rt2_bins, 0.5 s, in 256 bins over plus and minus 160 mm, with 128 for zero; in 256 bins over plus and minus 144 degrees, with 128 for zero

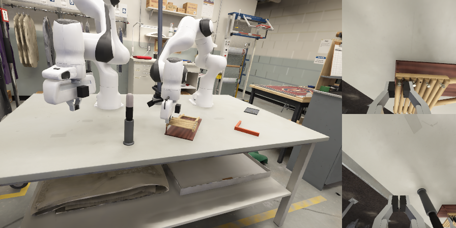R 577 -506 171, 0 1 -100, -80 60 1, 3. L 518 -115 80, -1 0 -100, -84 55 1, 13. Camera 1292 -425 406, -87 36 -33, 35 93 10

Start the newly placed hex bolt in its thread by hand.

0 128 128 128 128 128 128 235 128 128 128 128 128 128 226
